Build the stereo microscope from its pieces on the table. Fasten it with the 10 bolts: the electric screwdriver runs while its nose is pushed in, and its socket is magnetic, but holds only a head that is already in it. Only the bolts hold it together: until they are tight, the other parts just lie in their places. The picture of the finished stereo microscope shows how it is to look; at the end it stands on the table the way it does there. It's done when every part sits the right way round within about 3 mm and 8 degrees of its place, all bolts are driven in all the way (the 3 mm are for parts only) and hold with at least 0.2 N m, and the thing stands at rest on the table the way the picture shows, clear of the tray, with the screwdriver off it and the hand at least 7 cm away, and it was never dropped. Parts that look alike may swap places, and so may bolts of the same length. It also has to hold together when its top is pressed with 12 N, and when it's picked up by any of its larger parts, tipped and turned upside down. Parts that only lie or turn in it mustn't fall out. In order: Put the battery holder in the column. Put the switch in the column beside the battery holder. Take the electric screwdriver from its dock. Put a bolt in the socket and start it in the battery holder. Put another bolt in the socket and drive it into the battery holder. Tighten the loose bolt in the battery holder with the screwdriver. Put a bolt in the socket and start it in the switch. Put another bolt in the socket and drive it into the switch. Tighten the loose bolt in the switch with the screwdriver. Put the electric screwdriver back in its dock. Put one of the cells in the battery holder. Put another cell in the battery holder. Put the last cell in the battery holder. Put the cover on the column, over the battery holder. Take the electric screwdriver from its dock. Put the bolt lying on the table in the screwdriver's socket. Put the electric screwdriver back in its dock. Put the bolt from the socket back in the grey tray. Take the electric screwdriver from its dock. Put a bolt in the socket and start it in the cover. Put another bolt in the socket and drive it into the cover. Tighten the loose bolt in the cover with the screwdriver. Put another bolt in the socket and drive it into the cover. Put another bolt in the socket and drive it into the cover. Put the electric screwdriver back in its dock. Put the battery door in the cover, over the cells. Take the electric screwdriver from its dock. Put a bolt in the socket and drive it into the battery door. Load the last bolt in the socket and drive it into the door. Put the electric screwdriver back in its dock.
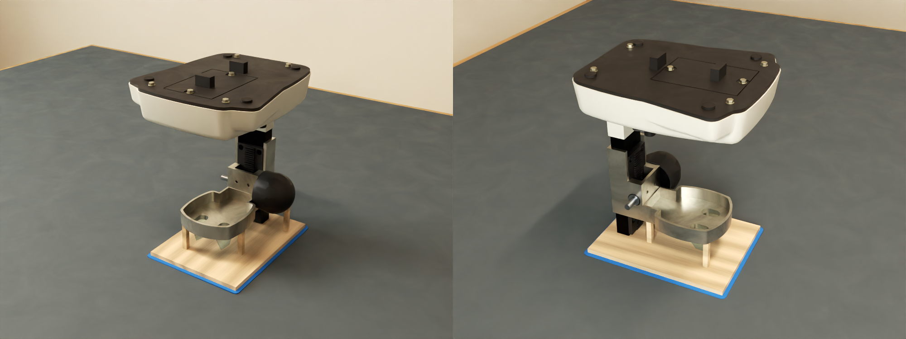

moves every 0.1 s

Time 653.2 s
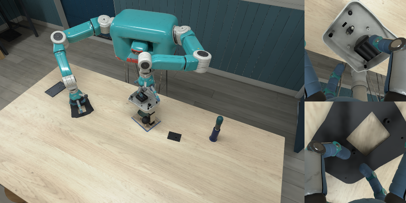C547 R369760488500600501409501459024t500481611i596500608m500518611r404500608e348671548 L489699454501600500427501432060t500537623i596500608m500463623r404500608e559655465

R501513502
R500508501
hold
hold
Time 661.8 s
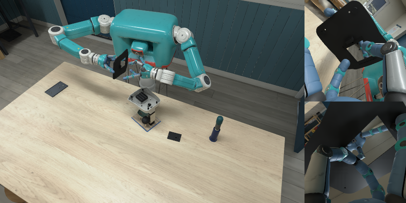C547 R453673484595506469510401512004t500492610i578500621m500509611r416500617e348664548 L468670474409501542499400500032t500523623i596500608m500478623r403500608e571708481

R512488500513501489500
R505493501505500495500
hold
hold
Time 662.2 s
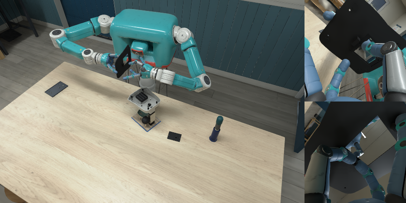C547 R456670484595500469500400500004t500492610i578500621m500509611r416500617e349666546 L468670474409501542499400500032t500523623i596500608m500478623r403500608e571708481

hold
R500498501500500500500
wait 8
Rm500486490
hold
hold
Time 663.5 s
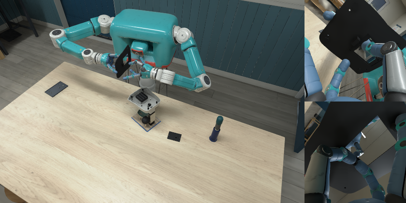C547 R456670484595500469500400500004t500492610i578500621m500509611r416500617e349666546 L468670474409501542499400500032t500523623i596500608m500478623r403500608e571708481

hold
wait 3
L500498501500500501500
L495498503
L490498506501500501500
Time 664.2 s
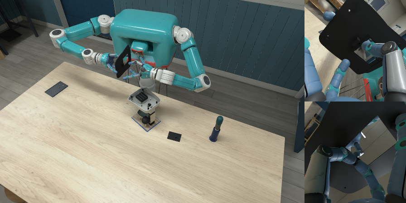C547 R456670484595500469500400500004t500492610i578500621m500509611r416500617e349666546 L468670474409500542500400500032t500523623i596500608m500478623r403500608e571708481

L486497508501500502500
L483497509501499502500
L485497507
L489497505
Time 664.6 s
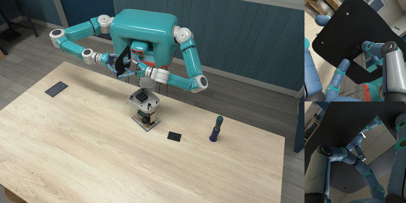C547 R456670484595500469500400500004t500492610i578500621m500509611r416500617e349666546 L462670477409498541502400498032t500523623i596500608m500478623r403500608e566709480

L492498504
L494498504
Rm500486489 L496498503
hold
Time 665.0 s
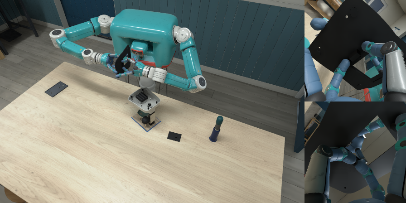C547 R456670484595500469500400500004t500492610i578500621m500509611r416500617e349666546 L458670478409498541502400498032t500523623i596500608m500478623r403500608e564708480

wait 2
Lt500499500
Lt500495500m500504501
hold
Lt500495500m500505500
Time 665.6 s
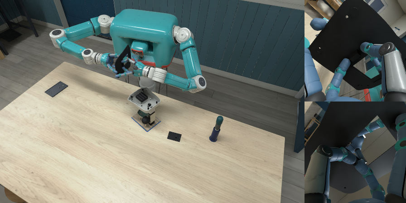C547 R456670484595500469500400500004t500492610i578500621m500509611r416500617e349666546 L458670478409498541502400498028t500520623i596500608m500479623r403500608e564708480

Lt500495500m500506500
Lt500495500m500506500
Lt500495500m500506500
Lt500495500m500506500
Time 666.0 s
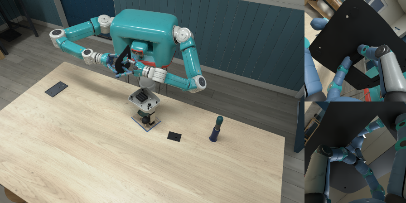C547 R456670484595500469500400500004t500492610i578500621m500509611r416500617e349666546 L458670478409498541502400498016t500514624i596500608m500485624r403500608e564708480

Lt500498499m500503498
Lt500495497i499500501m500508495r501500501
Lt500492495i496500503m500513492r504500504
Li493500505m500513493r506500505
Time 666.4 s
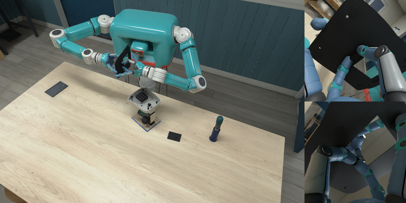C547 R456670484595500469500400500004t500492610i578500621m500509611r416500617e349666546 L458670478409498541502400498013t500513623i595500610m500486623r404500609e564708480

Lr506500505
Li495500504r505500504
Rt500510491m500484487 Lt500489494i494500504m500517491r505500504
Rt500511491 Lt500483490m500525484r505500504
